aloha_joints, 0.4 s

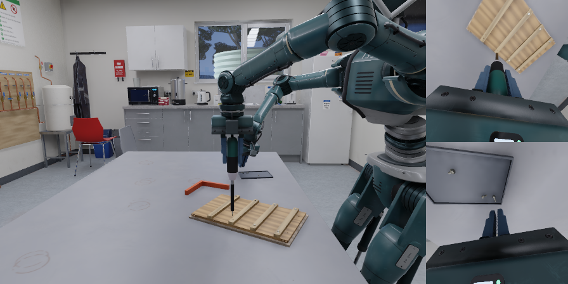R joints 85 45 -125 94 -123 66 -51, 482 -340 46, 21 -39 -90, 88 47 1, 5. L joints 108 32 -124 84 -70 69 -47, 528 198 211, -1 -1 -100, -100 1 1, 30. Torso joints 433. Base. Camera 529 948 404, 7 -98 -19, -100 -7 -1
[1.887, 0.560, -2.162, 1.462, -1.230, 1.196, -0.826, 0.28, 1.487, 0.782, -2.177, 1.639, -2.153, 1.157, -0.894, 0.04, 0.433, 0.000, 0.000, 0.000]

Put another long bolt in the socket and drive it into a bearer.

[1.868, 0.547, -2.164, 1.466, -1.243, 1.176, -0.806, 0.00, 1.487, 0.782, -2.177, 1.640, -2.153, 1.157, -0.894, 0.07, 0.433, 0.000, 0.000, 0.000]
